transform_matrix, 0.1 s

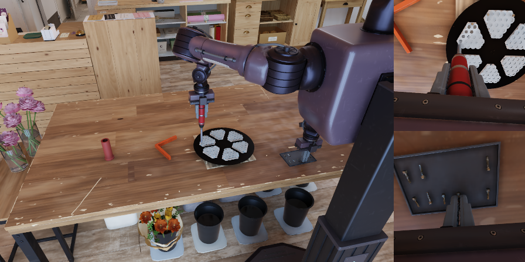R 353 -132 775, 1 0 -100, 4 -100 0, 2. L 544 334 971, 0 0 -100, 0 -100 0, 29. Base. Camera -520 563 1644, 80 -16 -58, -20 -98 -1
right matrix: 0.999 0.037 0.006 0.353 0.037 -0.999 0.000 -0.132 0.006 0.001 -1.000 0.775; gripper: 0.002
left matrix: 1.000 -0.003 0.001 0.544 -0.003 -1.000 -0.001 0.334 0.001 0.001 -1.000 0.971; gripper: 0.029
base: 0.000 0.000 0.000

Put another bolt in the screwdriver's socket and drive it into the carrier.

right matrix: 0.999 0.037 0.007 0.353 0.037 -0.999 0.001 -0.132 0.007 -0.001 -1.000 0.774; gripper: 0.000
left matrix: 1.000 -0.003 -0.001 0.544 -0.003 -1.000 0.001 0.334 -0.001 -0.001 -1.000 0.972; gripper: 0.000
